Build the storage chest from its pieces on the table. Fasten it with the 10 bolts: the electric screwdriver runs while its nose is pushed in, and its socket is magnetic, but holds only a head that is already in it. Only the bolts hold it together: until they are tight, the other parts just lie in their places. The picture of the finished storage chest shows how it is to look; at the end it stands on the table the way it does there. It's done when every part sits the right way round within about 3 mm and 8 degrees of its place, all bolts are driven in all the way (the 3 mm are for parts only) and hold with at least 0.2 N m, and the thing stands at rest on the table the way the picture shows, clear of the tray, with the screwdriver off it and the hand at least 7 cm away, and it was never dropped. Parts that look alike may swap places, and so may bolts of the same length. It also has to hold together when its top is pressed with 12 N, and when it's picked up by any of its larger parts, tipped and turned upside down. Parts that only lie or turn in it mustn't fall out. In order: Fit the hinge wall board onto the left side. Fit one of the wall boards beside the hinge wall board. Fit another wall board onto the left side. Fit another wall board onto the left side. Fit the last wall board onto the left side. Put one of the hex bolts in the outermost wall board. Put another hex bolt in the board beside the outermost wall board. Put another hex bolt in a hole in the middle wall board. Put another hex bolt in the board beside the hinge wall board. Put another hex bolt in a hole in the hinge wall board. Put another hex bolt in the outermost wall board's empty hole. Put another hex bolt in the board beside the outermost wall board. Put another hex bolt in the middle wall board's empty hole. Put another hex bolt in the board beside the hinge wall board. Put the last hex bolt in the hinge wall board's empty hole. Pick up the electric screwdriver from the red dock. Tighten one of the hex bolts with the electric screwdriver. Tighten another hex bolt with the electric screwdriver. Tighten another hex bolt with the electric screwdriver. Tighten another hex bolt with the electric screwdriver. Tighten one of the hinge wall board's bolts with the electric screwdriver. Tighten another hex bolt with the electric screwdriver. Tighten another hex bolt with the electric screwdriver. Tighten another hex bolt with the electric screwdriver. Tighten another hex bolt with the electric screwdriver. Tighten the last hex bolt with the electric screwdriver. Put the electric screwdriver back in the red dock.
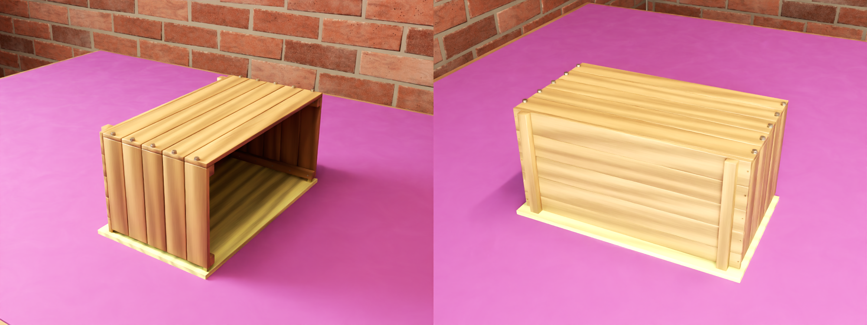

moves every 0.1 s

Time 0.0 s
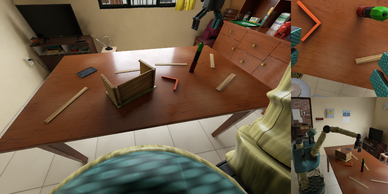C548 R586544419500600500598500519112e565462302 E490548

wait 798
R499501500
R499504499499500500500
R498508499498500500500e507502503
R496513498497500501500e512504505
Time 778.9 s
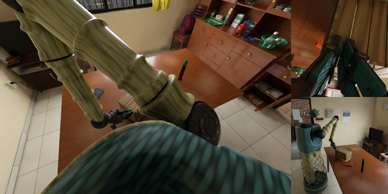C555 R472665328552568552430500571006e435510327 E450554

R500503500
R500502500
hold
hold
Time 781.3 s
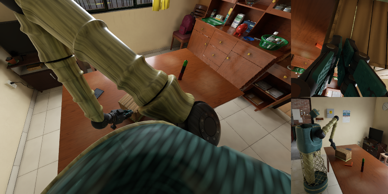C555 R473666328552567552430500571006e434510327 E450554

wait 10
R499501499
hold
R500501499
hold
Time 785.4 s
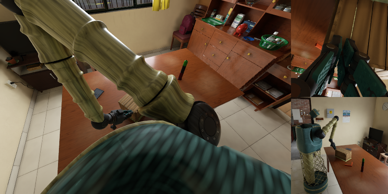C555 R472666328552567552430500571006e434511327 E450554

R500501500500500499507
hold
hold
hold
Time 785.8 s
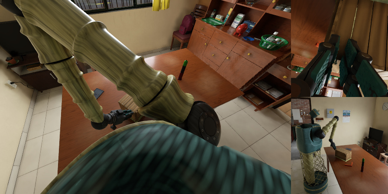C555 R472666328553567552430500571013e433511327 E450554

hold
hold
hold
hold
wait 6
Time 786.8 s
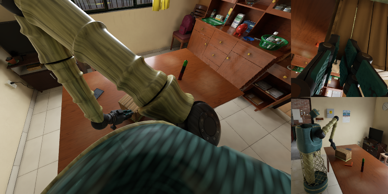C555 R472666328553567552430500571013e433511327 E450554

hold
hold
hold
hold
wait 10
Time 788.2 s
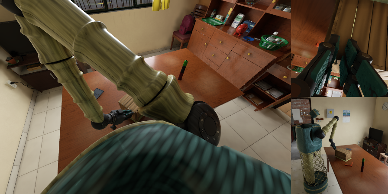C555 R472666328553567552430500571013e433511327 E450554

hold
hold
hold
hold
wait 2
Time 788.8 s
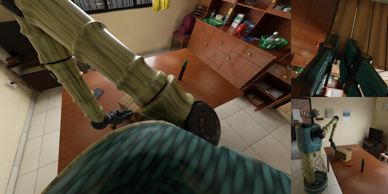C555 R472666328553567552430500571013e433511327 E450554

hold
hold
hold
hold
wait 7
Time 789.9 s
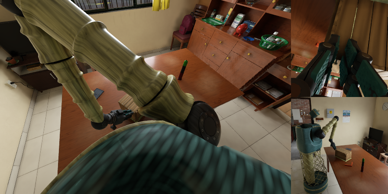C555 R472666328553567552430500571013e433511327 E450554

hold
hold
hold
hold
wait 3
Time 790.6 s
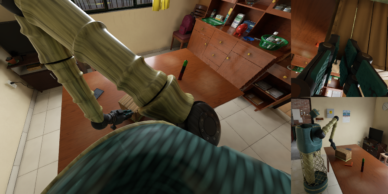C555 R472666328553567552430500571013e433511327 E450554

hold
hold
hold
hold
hold
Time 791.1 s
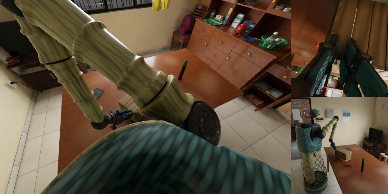C555 R472666328553567552430500571013e433511327 E450554

hold
hold
hold
hold
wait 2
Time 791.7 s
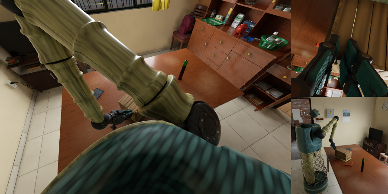C555 R472666328553567552430500571013e433511327 E450554

hold
hold
hold
hold
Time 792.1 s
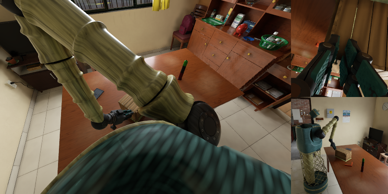C555 R472666328553567552430500571013e433511327 E450554

hold
hold
hold
hold
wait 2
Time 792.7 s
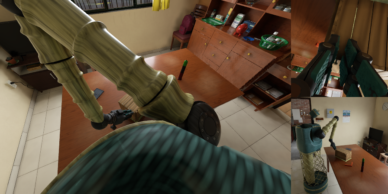C555 R472666328553567552430500571013e433511327 E450554

hold
hold
hold
hold
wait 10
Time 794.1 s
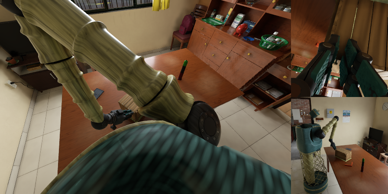C555 R472666328553567552430500571013e433511327 E450554

hold
hold
hold
hold
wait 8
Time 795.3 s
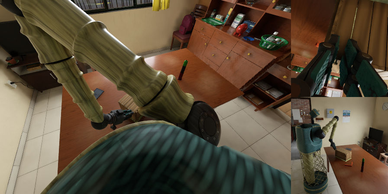C555 R472666328553567552430500571013e433511327 E450554

hold
hold
hold
hold
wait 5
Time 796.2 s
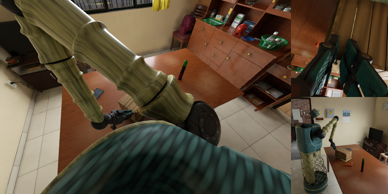C555 R472666328553567552430500571013e433511327 E450554

hold
hold
hold
hold
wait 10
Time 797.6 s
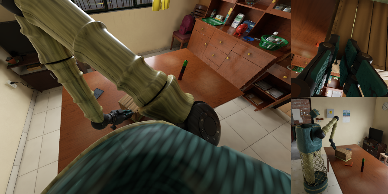C555 R472666328553567552430500571013e433511327 E450554

hold
hold
hold
hold
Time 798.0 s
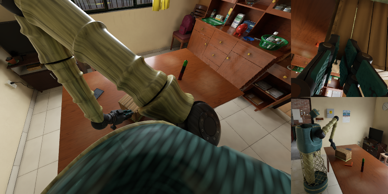C555 R472666328553567552430500571013e433511327 E450554

hold
hold
hold
hold
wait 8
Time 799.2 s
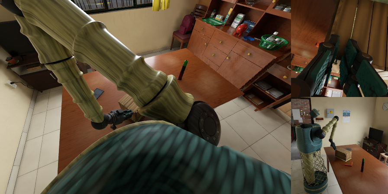C555 R472666328553567552430500571013e433511327 E450554

hold
hold
hold
hold
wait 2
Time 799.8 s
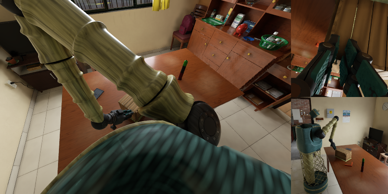C555 R472666328553567552430500571013e433511327 E450554

hold
hold
hold
hold
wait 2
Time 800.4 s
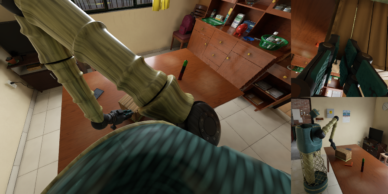C555 R472666328553567552430500571013e433511327 E450554

hold
hold
hold
hold
hold
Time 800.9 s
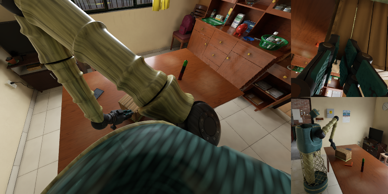C555 R472666328553567552430500571013e433511327 E450554

hold
hold
hold
hold
